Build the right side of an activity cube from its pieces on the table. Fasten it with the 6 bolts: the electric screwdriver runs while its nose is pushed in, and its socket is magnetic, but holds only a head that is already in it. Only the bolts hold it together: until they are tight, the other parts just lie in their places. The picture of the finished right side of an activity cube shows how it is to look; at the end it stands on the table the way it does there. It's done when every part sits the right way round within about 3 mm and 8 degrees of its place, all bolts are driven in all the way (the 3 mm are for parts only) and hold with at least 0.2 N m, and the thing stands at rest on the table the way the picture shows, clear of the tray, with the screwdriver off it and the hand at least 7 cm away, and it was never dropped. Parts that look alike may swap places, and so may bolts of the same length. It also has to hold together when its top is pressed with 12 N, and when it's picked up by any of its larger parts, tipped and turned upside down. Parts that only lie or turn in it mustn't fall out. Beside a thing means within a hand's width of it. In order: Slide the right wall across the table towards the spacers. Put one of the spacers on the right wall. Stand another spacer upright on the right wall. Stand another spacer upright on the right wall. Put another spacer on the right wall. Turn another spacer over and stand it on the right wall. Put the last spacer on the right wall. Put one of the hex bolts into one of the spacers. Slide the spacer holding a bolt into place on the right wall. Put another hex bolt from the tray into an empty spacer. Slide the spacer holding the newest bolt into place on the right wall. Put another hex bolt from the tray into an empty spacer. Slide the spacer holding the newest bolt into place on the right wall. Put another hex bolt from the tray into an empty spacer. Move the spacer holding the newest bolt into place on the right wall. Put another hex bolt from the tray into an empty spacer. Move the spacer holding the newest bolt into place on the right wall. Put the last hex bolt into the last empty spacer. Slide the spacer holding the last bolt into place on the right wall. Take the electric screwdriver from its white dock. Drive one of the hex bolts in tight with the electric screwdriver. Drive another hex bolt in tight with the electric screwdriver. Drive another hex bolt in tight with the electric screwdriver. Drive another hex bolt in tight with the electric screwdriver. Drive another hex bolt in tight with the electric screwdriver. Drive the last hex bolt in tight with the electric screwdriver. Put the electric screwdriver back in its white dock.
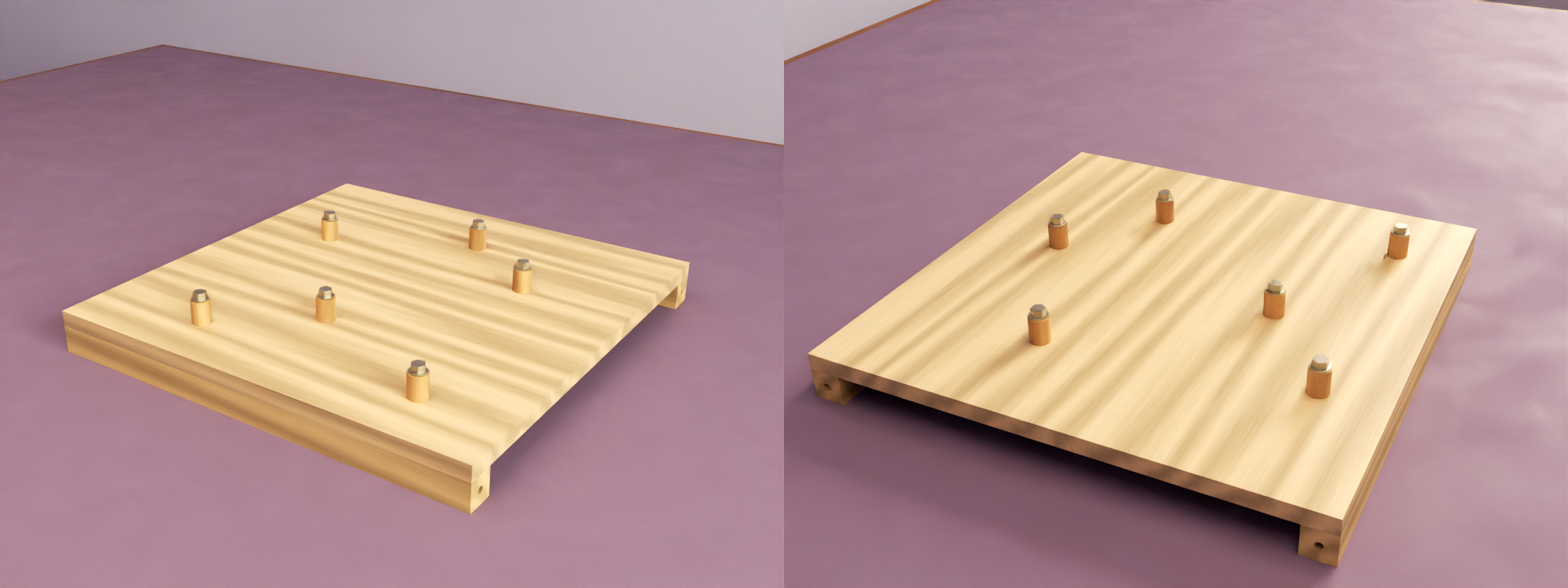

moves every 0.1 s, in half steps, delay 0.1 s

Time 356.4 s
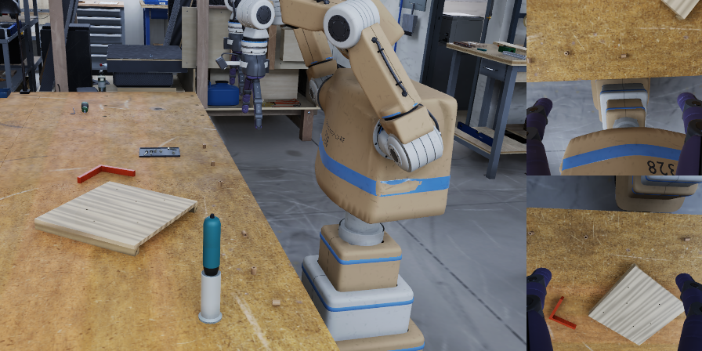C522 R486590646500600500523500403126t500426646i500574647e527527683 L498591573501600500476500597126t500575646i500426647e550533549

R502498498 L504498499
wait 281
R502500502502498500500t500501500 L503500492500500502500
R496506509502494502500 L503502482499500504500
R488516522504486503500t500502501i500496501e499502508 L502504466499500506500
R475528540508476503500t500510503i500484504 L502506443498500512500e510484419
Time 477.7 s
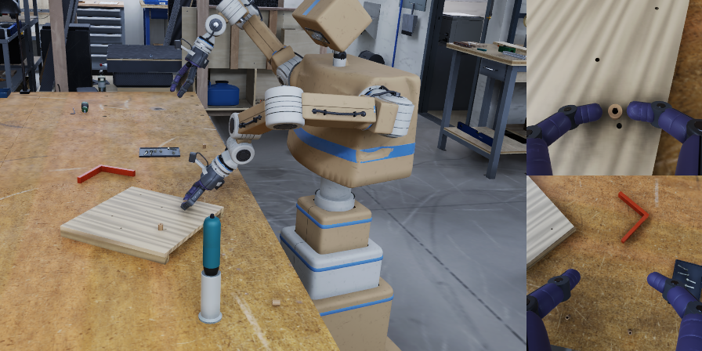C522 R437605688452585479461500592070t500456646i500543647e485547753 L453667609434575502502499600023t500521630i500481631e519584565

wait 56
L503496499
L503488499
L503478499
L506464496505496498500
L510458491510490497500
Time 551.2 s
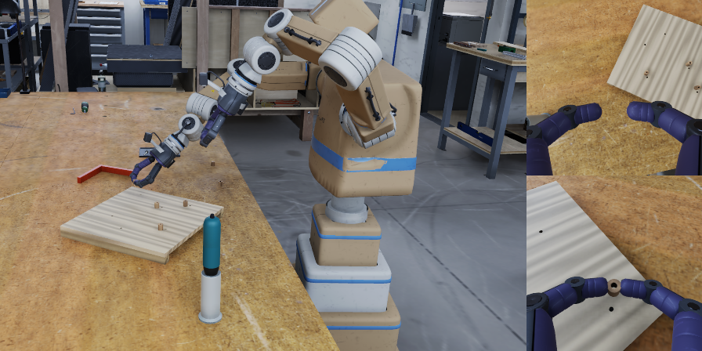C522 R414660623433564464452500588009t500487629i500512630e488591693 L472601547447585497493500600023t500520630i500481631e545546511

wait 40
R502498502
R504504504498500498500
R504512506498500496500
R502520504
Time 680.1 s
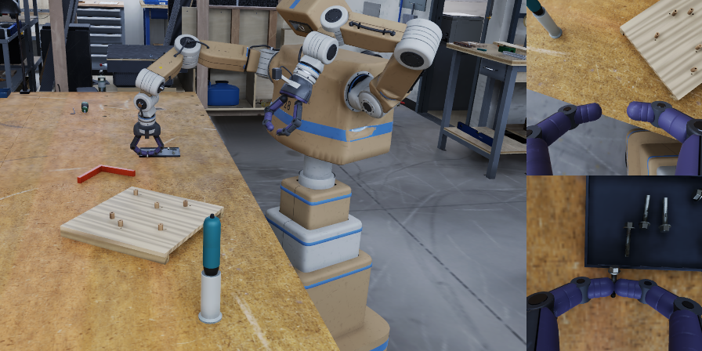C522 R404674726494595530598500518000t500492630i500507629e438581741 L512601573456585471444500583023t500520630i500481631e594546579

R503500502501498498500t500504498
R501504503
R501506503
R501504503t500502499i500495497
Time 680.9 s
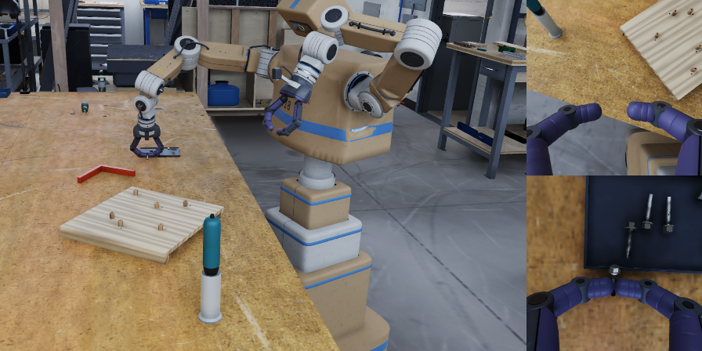C522 R404676726495595531598500519002t500490630i500508629e438582740 L512601573456585471444500583023t500520630i500481631e594546579

Ri500502500
R503498502t500496500i500504501
Ri500504501
hold
hold
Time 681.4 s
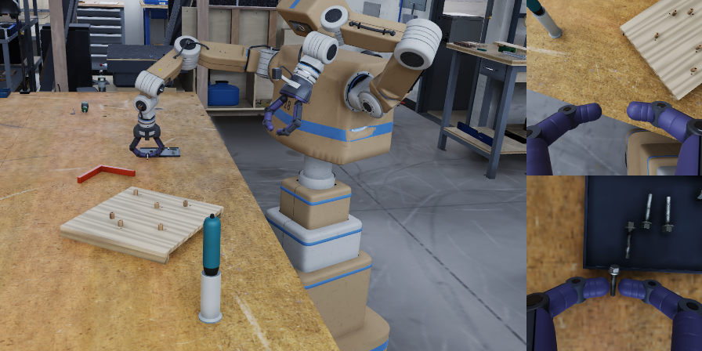C522 R404676726495595531598500519010t500486630i500513630e438582740 L512601573456585471444500583023t500520630i500481631e594546579

hold
R502498501491500499500
R501498503481500496500
R501500505469500493500
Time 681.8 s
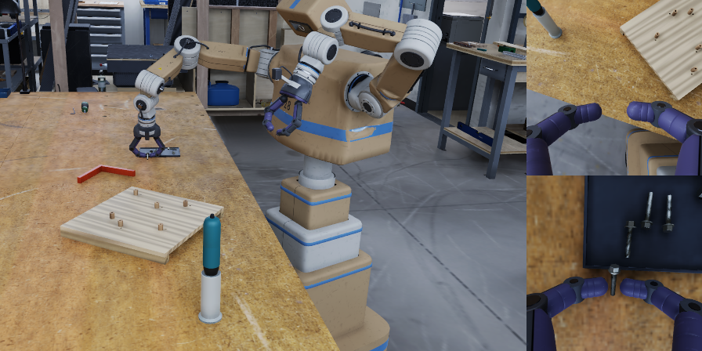C522 R404676726496597525598500519011t500486630i500513630e438582745 L512601573456585471444500583023t500520630i500481631e594546579

R502500504460500493500
R501498503456502493500
R501498503457502491500
R502500504467500492500
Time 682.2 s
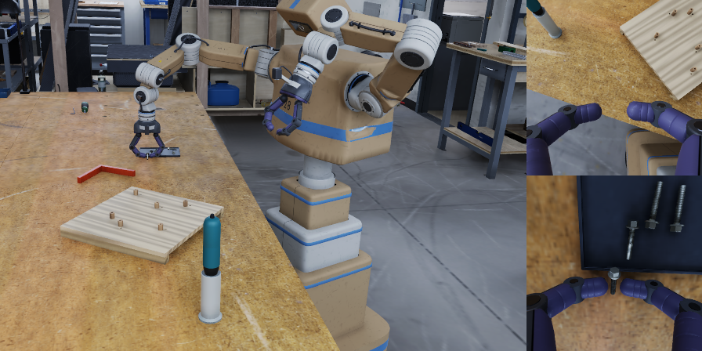C522 R404677725501600496598500518011t500486630i500513630e438582764 L512601573456585471444500583023t500520630i500481631e594546579

R502498504479500497500
R502496501489500498500
hold
hold
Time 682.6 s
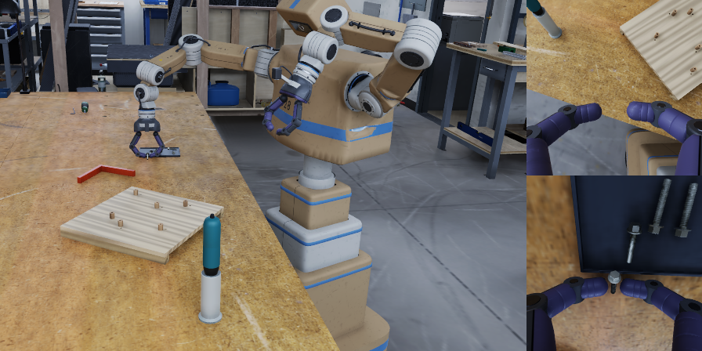C522 R404677725503599487598499519011t500486630i500513630e439584769 L512601573456585471444500583023t500520630i500481631e594546579

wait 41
R502498501
R502502501
R502504501
hold
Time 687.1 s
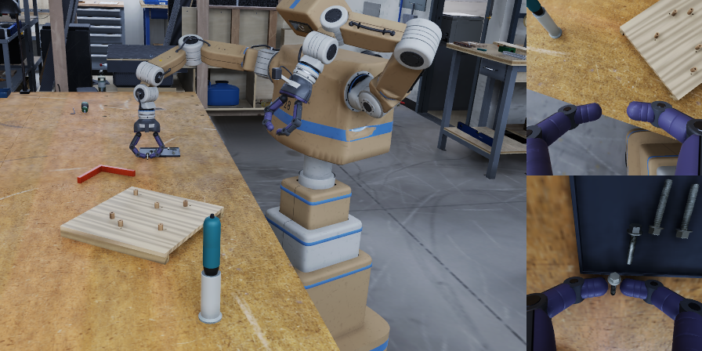C522 R404677725503599487598499519011t500486629i500513630e439584769 L512601573456585471444500583023t500520630i500481631e594546579

Rt500500501
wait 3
Ri500501501
hold
hold
Rt500499501
R503500502
Ri500499500
Rt500502499i500496498
R503502502t500504498i500493497
Rt500505497i500493496
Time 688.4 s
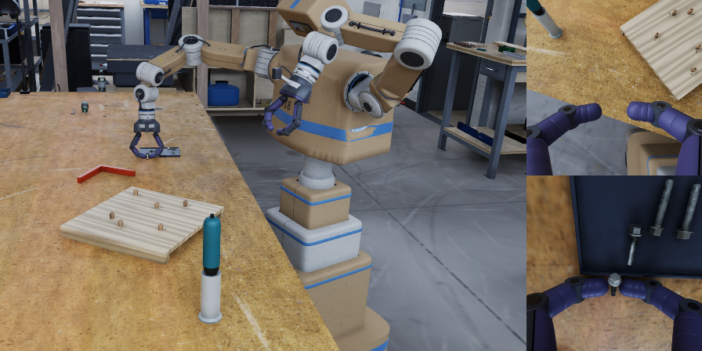C522 R404678725503599487598499519005t500488628i500510629e439584769 L512601573456585471444500583023t500520630i500481631e594546579

Rt500502500i500497499
Rt500503500i500496499
R503500499
Rt500504499i500495498
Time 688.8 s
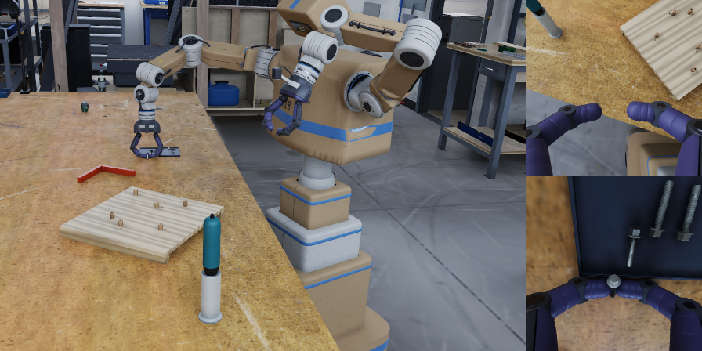C522 R404678726503599487598499518001t500490628i500508628e439584769 L512601573456585471444500583023t500520630i500481631e594546579

R502502501i500495498
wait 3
R502500501
hold
Ri500494498
hold
hold
Re500536504
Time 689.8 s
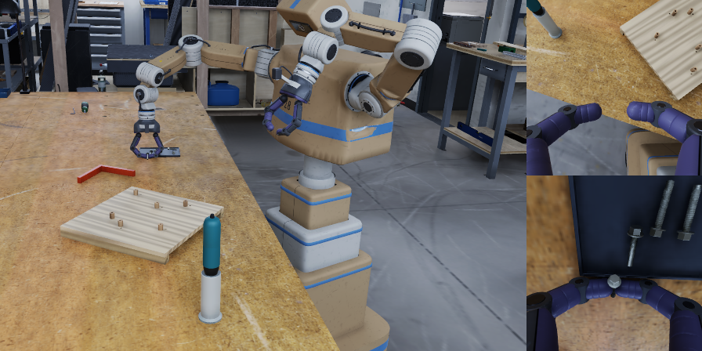C522 R404678725503599487598499519000t500491628i500508629e439584769 L512601573456585471444500583023t500520630i500481631e594546579

Rt500504499 Le496500500
hold
hold
Ri500494497
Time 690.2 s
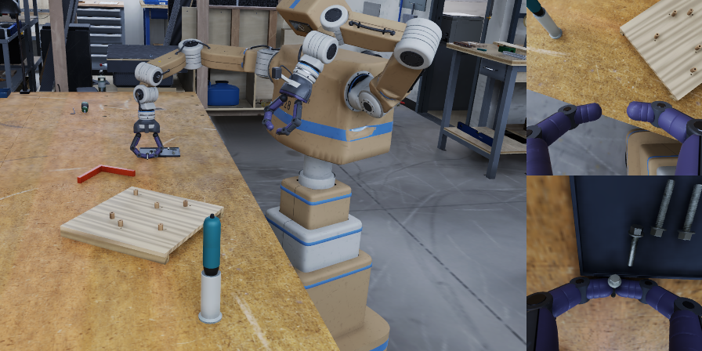C522 R404678725503599487598499518000t500491628i500508629e439588770 L512601573456585471444500583023t500520630i500481631e594545579

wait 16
Rt500503499
R503498502t500502499i500496498
R504492500t500501500i500497499
R504476498499500502500i500498499
R502456492498496503500t500501500i500498499
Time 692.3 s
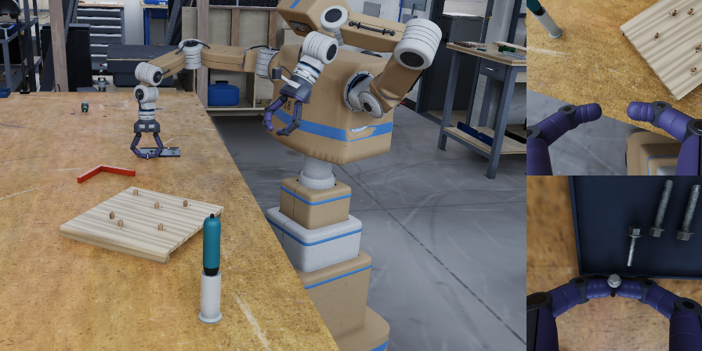C522 R404677725503599487598499518001t500490629i500508629e439587771 L512601573456585471444500583023t500520630i500481631e594546579

R504454477496488507500
R505466459495478513500i500498499
R506476443493468519500i500499499
R506476427492460525500
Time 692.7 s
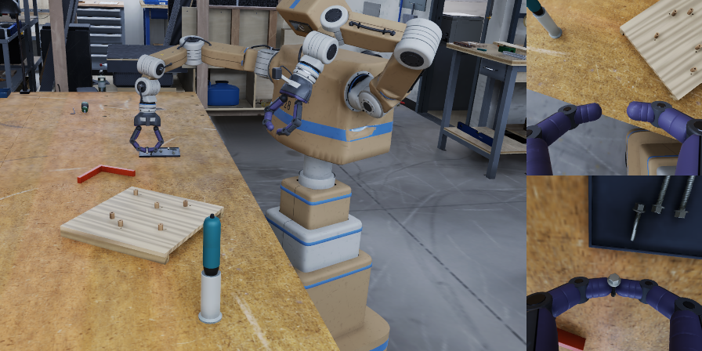C522 R405670719498599484595507529002t500490630i500508630e439584771 L512601573456585471444500583023t500520630i500481631e594546579

R506476422492458530500
R508476419492458533500t500501500
R508478419495458532500
R508478419498458531500i500498500
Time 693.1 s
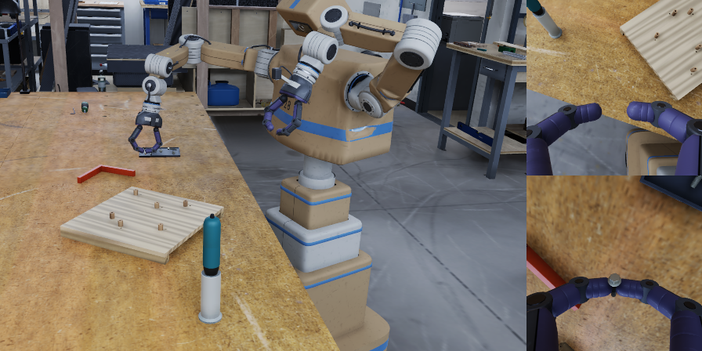C522 R405665703483596476579528555002t500490630i500509630e438582766 L512601573456585471444500583023t500520630i500481631e594546579

R508480419499458534500
R509484422499460534500
R511488421500460535500
R511492418504462537500
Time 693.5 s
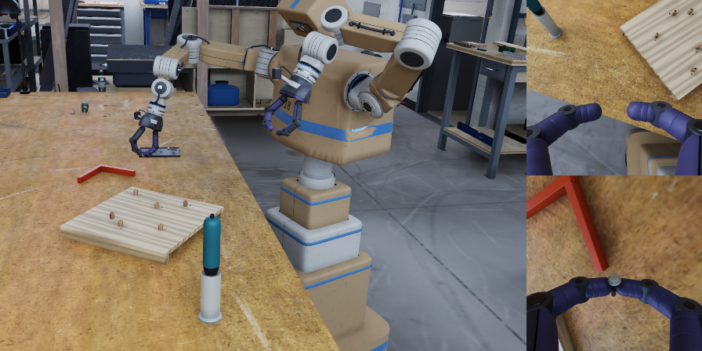C522 R406662685469590469550543575002t500490630i500509630e437581757 L512601573456585471444500583023t500520630i500481631e594546579

R510494420505464535500
R511494421507464536500
R511494421507464539500
R511492418509466540500
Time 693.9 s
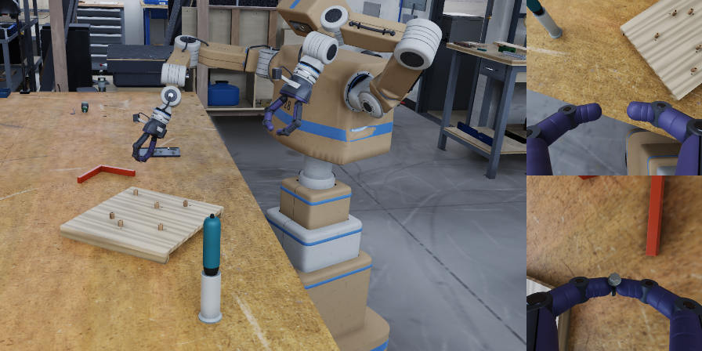C522 R408661668456582463516548586002t500490630i500509630e438582743 L512601573456585471444500583023t500520630i500481631e594546579

R511494418512468539500
R512494419513468540500
R512494419512468542500
R513492422515470541500e533504415
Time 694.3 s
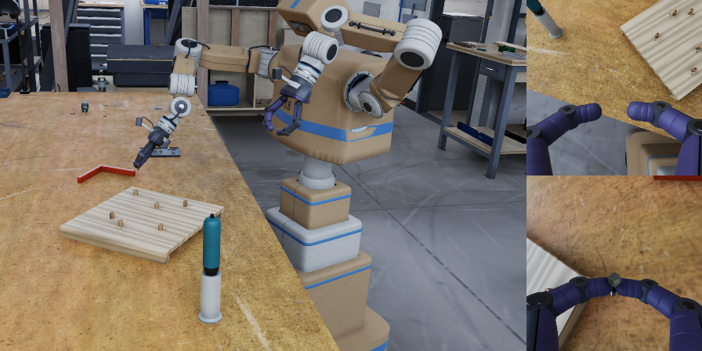C522 R409660650444571457481539590002t500490630i500509630e442583727 L512601573456585471444500583023t500520630i500481631e594546579

R513494422517474542500 Le496500500
R514494420519474543500
R514490425516478540500
R513502434516480537500
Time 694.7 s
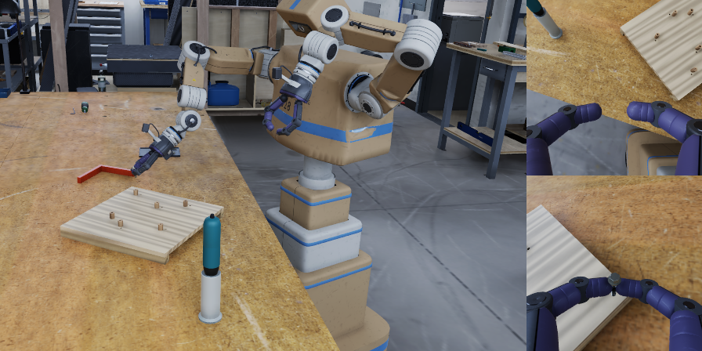C522 R411659633433558454455518587002t500490630i500509630e451584709 L513601573456585471444500583023t500520630i500481631e594545579

R510496448512484530500
R508496467508490521500e527526470
R504496486504496509500
R502498497
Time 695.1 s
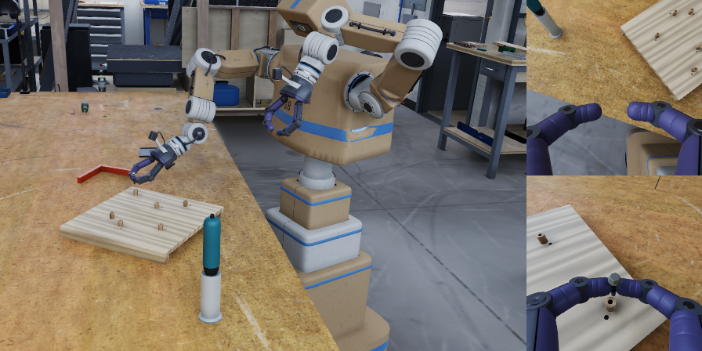C522 R413658623428549451445501583002t500490630i500509630e457588702 L513602573456585471444500583023t500520630i500481631e594547579

R499494502499500502500
hold
hold
hold
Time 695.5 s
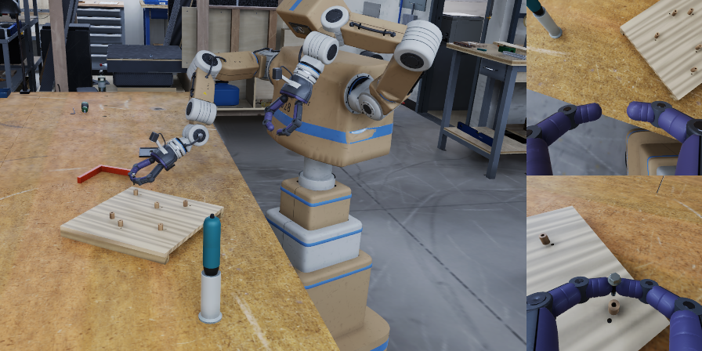C522 R413658622427548451445501583002t500490630i500509630e458588701 L513601573456585471444500583023t500520630i500481631e594546579

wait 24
Rt500501499
hold
hold
hold
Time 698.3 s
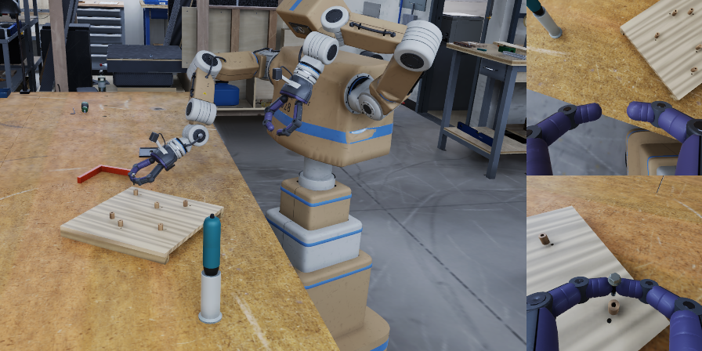C522 R413658622427548451445501583002t500490630i500509630e457588701 L513601573456585471444500583023t500520630i500481631e594546579

hold
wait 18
R504498505
R508502507
R507506509i500498499e494516506
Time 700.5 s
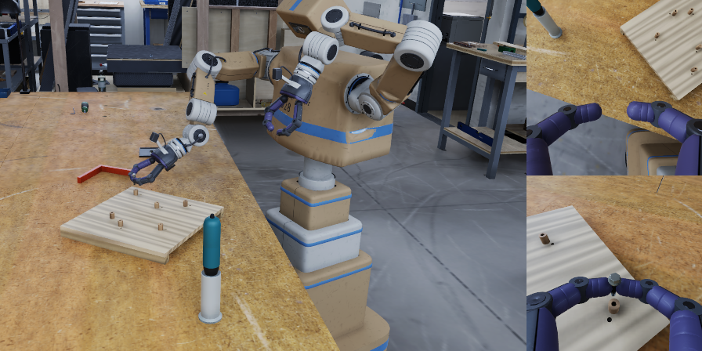C522 R414659622427548451445501583002t500490630i500509630e457588701 L513601573456585471444500583023t500520630i500481631e594546579

R507512509
R503512506
R502508504
hold
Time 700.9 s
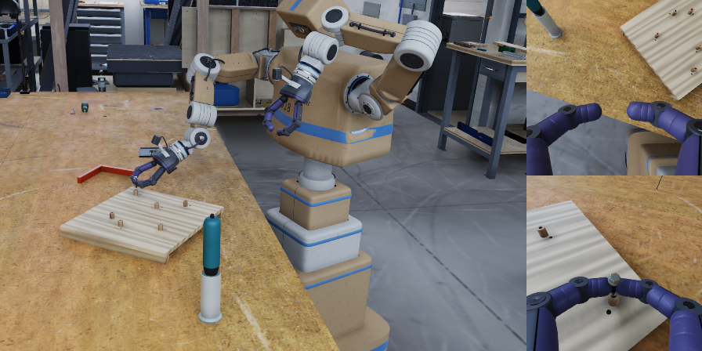C522 R414661623427548451445501583002t500490630i500509630e457591702 L513601573456585471444500583023t500520630i500481631e594546579

hold
R501498503
hold
hold
hold
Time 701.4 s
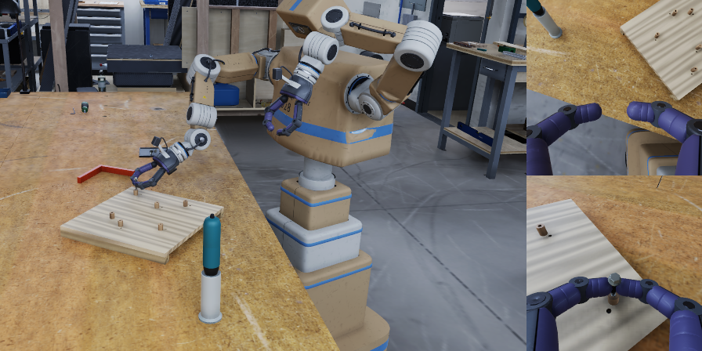C522 R414662623427548451445501583002t500490630i500509630e457591702 L513601573456585471444500583023t500520630i500481631e594546579

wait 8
Rt500501500
hold
hold
hold
hold
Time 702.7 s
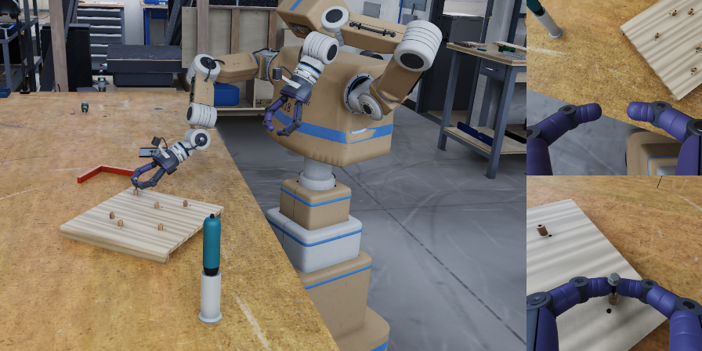C522 R414662623427548451445501583002t500490630i500509630e457591702 L513601573456585471444500583023t500520630i500481631e594546579

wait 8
R501498503
R499500502
R499502502
R499502502
R499502502
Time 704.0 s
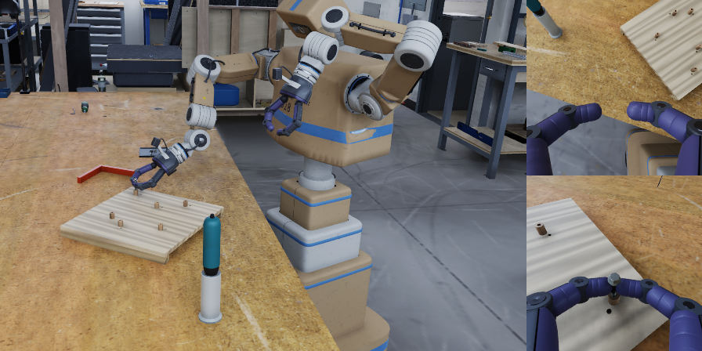C522 R414663623427548451445501583002t500490630i500509630e457592702 L513601573456585471444500583023t500520630i500481631e594546579

hold
hold
hold
hold
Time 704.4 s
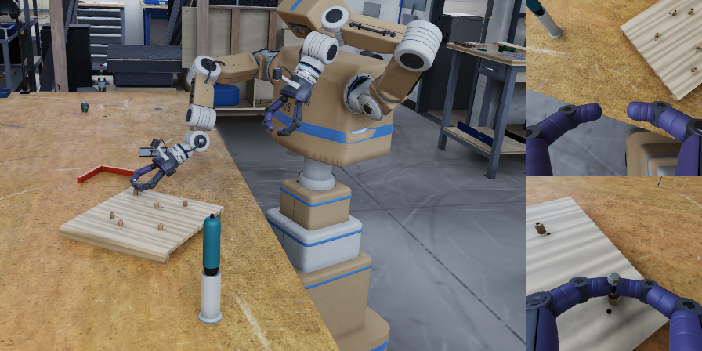C522 R414663623427548451445501583002t500490630i500509630e457592702 L513601573456585471444500583023t500520630i500481631e594546579

hold
hold
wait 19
Rt500502499
hold
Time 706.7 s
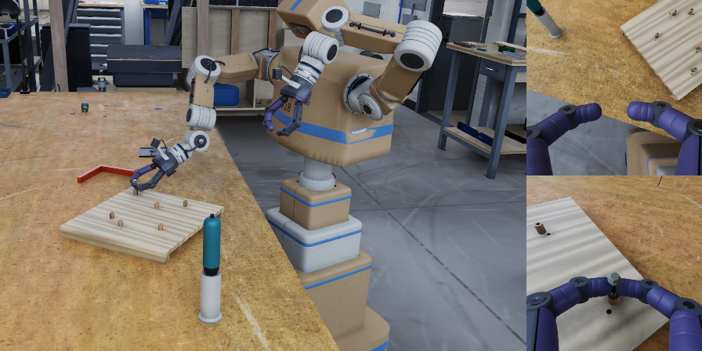C522 R414663623427548451445501583002t500490630i500509630e457592702 L513601573456585471444500583023t500520630i500481631e594546579

R501498503
R501500503t500501499
hold
hold
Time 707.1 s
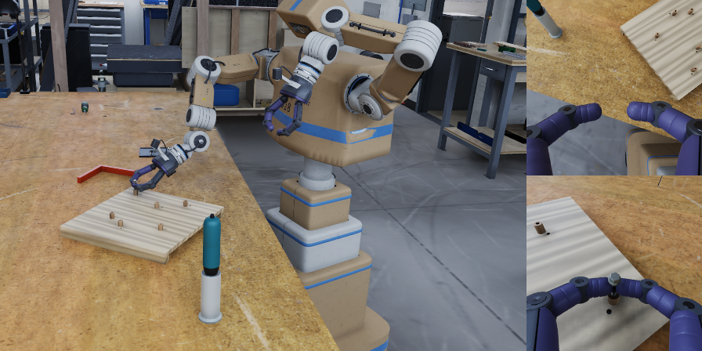C522 R414663623427548451445501583002t500490630i500509630e457592702 L513601573456585471444500583023t500520630i500481631e594546579

hold
hold
hold
hold
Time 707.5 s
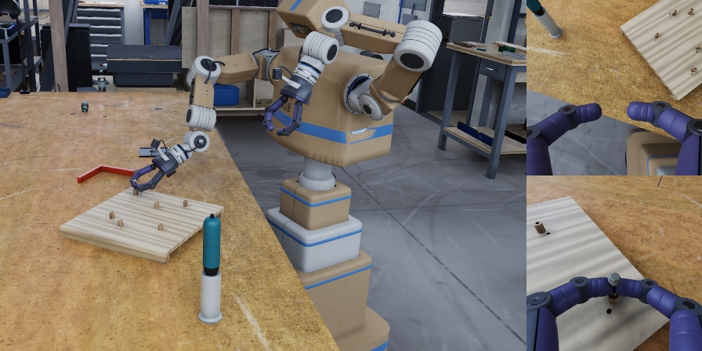C522 R414663623427548451445501583002t500490630i500509630e457592702 L513601573456585471444500583023t500520630i500481631e594546579

hold
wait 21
R502500504
R502502504i500499500
Rt500499500i500501500
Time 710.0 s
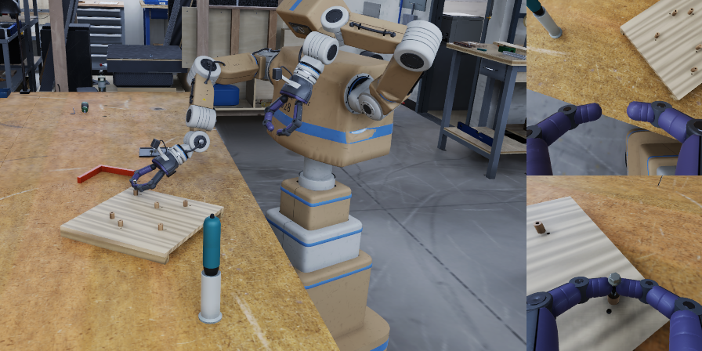C522 R414664623427548451445501583002t500490630i500509630e457593702 L513601573456585471444500583023t500520630i500481631e594546579

Rt500497500i500503500
Rt500495500i500505500
Rt500491500i500509500
Ri500508500
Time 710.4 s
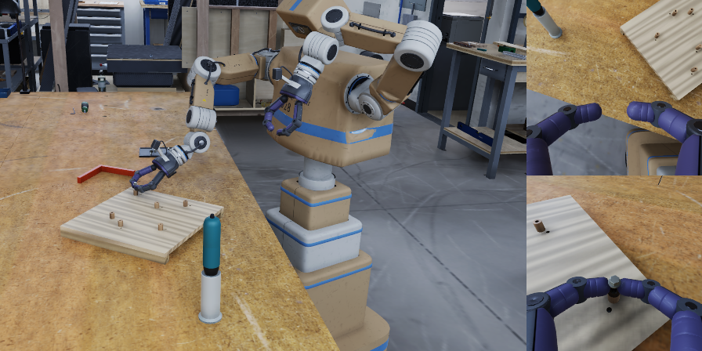C522 R414664623427548451445501583010t500486630i500512631e457593702 L513601573456585471444500583023t500520630i500481631e594546579

hold
hold
hold
hold
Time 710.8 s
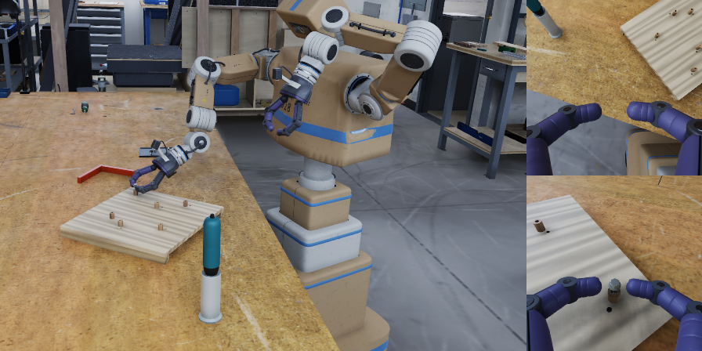C522 R414664623427548451445501583023t500480630i500519631e457593702 L513601573456585471444500583023t500520630i500481631e594546579

R501500503
R499502502
R499508502
R500512504
R500512504e499518502
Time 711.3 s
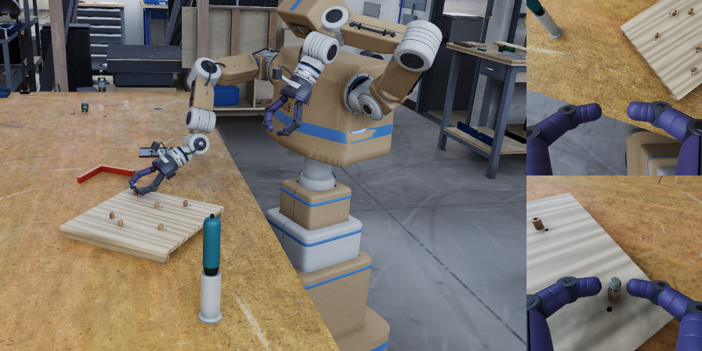C522 R414666623427548451445501583023t500480630i500519631e458594701 L513601573456585471444500583023t500520630i500481631e594546579

R499508502500500500500
hold
hold
R502498504
hold
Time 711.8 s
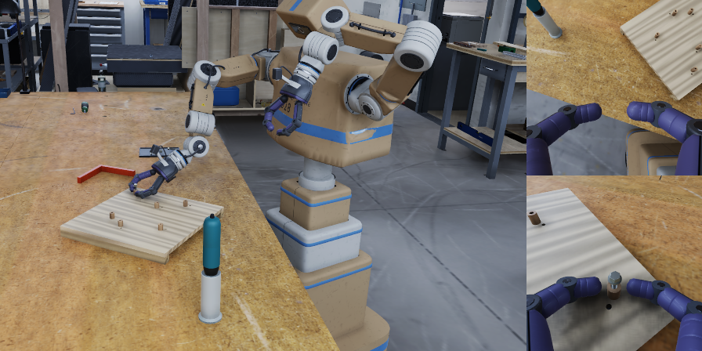C522 R414668623427549451445501583023t500480630i500519631e457596702 L513601573456585471444500583023t500520630i500481631e594546580

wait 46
Rt500505500i500496500
Rt500503499i500497499
Rt500503499i500496498
Rt500502499i500497498
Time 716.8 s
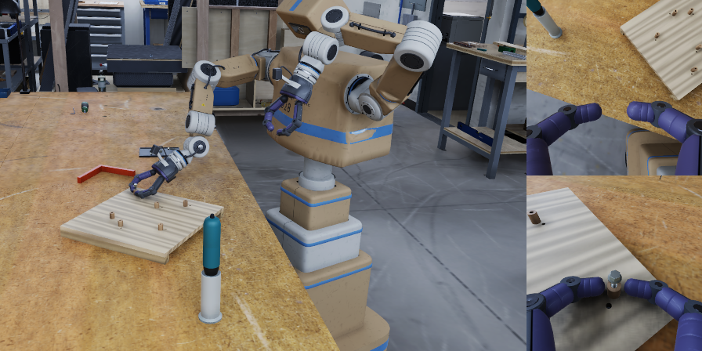C522 R414668623427549451445501583014t500484629i500515629e457596702 L513601573456585471444500583023t500520630i500481631e594547580

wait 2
Rt500501500i500498500
Rt500501500
hold
Rt500502500i500498500
hold
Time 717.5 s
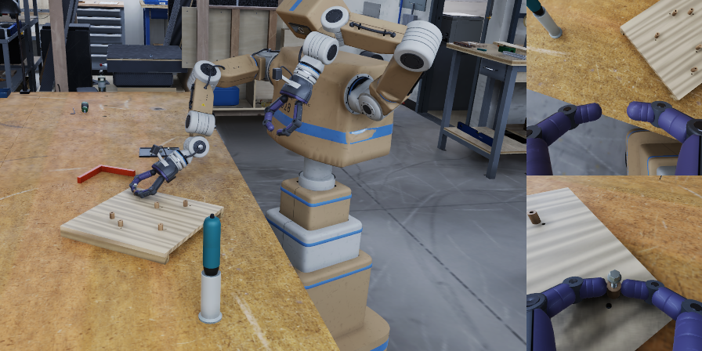C522 R414668623427549451445501583011t500485629i500513629e457596702 L513601573456585471444500583023t500520630i500481631e594547580

hold
R501496503t500502500i500498500
R501492503
R501486503i500497499
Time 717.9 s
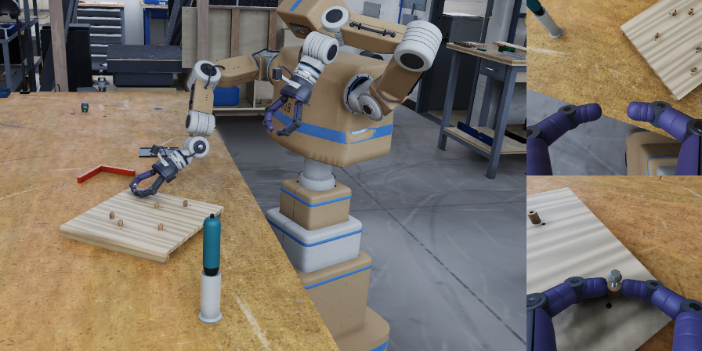C522 R414668623427549451445501583010t500487629i500513630e457596702 L513601573456585471444500583023t500520630i500481631e594547580

R501482503t500502499
R502480504i500496499
R507482504
R512488507
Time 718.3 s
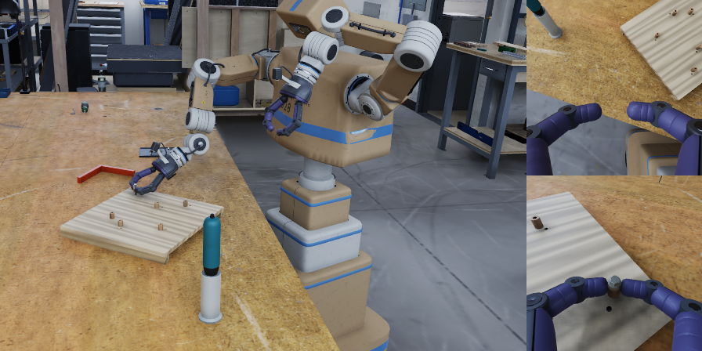C522 R414665623427549451445501583009t500487630i500513630e457594702 L513601573456585471444500583023t500520630i500481631e594547580

R517496507t500503499
R514498508e498508503
R509502505
R502506504i500496498
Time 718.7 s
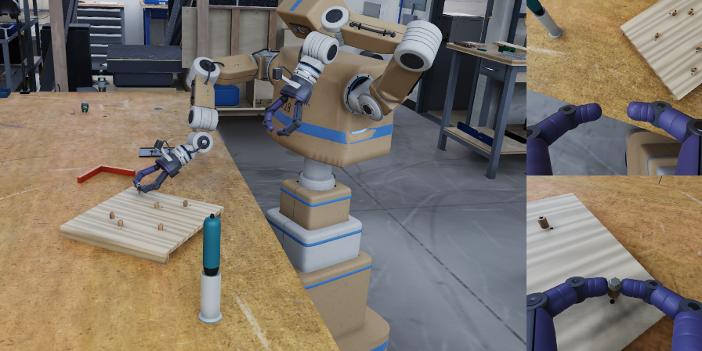C522 R417664624427549451445501583009t500487630i500513630e456594703 L513601573456585471444500583023t500520630i500481631e594546579

R502510504t500502499
R502512504
R501510503
R501506503i500497498
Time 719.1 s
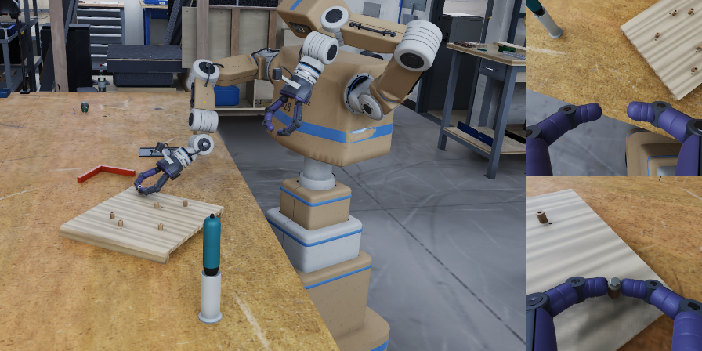C522 R417667624427549452445500583009t500487630i500513630e457596702 L513601573456585471444500583023t500520630i500481631e594546579

Rt500501500i500499500
Rt500499500i500501500
Rt500497500i500503500
Rt500494500i500505500
